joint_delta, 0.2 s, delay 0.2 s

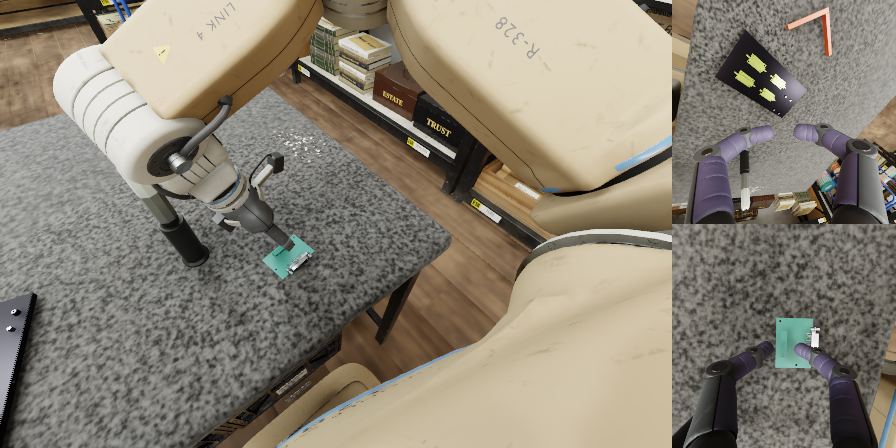R joints 124 -9 -123 93 -72 27 -7, 389 -135 55, 5 -32 -95, -98 -18 0, 24, tips 0 -20 146, 0 20 147. L joints 170 46 -129 107 -85 35 -9, 387 370 301, 34 0 -94, 81 50 30, 20, tips 0 18 130, 0 -18 131. Torso joints 354. Base. Head -37 52. Camera 98 -43 455, 49 -37 -79, -60 -80 0

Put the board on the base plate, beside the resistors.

R463494485501514459517501t500500499i500500500 L500500500500500500500501t500500500i500500500
